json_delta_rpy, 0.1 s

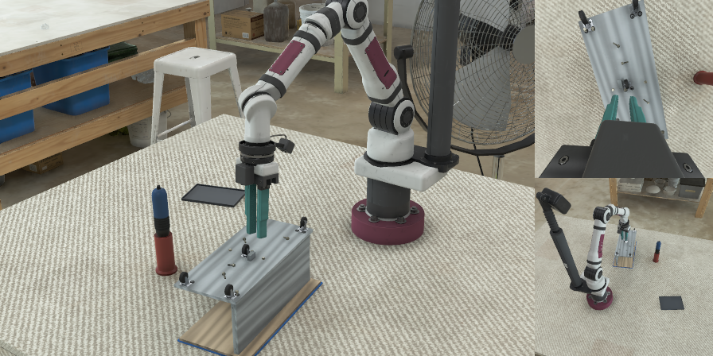R 435 -41 174, 13 5 -99, -19 -98 -7, 20. Camera 1475 824 887, -71 -57 -41, -61 79 -3

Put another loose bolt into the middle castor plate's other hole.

{"arm": {"position": {"x": 1.0, "y": 2.3, "z": 3.1}, "rotation": {"roll": 3.0, "pitch": 3.1, "yaw": -5.0}}}
